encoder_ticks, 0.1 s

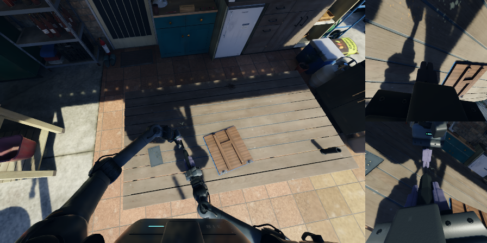R joints -19 21 -64 87 47 5 -23, 272 -36 152, 89 30 -35, 46 -67 58, 29. L joints 27 17 -56 68 -47 -33 123, 433 24 101, 9 -37 -93, 42 -83 37, 2. Torso joints 735. Base. Head 0 69. Camera 216 0 1002, 36 0 -93, 0 -100 0
1835,2286,1315,3042,2583,2108,1790,29,2351,2244,1409,2817,1512,1673,3447,2,735,0,0,2048,2049,2830

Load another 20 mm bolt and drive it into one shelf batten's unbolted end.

1804,2266,1371,3045,2540,2130,1990,0,2351,2244,1411,2818,1505,1676,3449,0,735,0,0,2048,2049,2830
